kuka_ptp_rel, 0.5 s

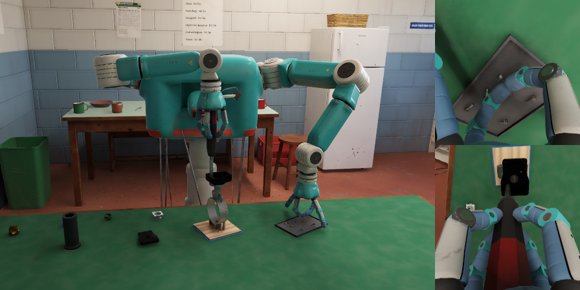R joints 94 24 -66 91 95 -95 109, 401 14 311, -1 3 -100, 93 -38 -2, 21, tips 0 -16 123, 17 0 123, 0 18 123, -17 0 122. L joints 83 60 -127 109 -106 36 -173, 365 329 15, 0 0 -100, -44 90 0, 0, tips 0 6 111, 88 0 115, 0 -5 111, -89 0 114. Torso joints 481. Base. Camera 1522 -62 587, -96 8 -27, 8 100 1

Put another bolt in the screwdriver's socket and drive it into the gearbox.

R: GRIP(6.3)
L: PTP_REL {A1 0.16, A2 0.16, A3 0.02, A4 0.35, A5 -0.12, A6 0.17, A7 0.20}
L: SET_thumb({thumb_x 0.0, thumb_y -2.3, thumb_z -2.9})
L: SET_index({index_x -6.7, index_y 0.0, index_z 3.7})
L: SET_middle({middle_x 0.0, middle_y 4.9, middle_z -4.9})
L: SET_ring({ring_x 4.6, ring_y 0.0, ring_z 3.3})
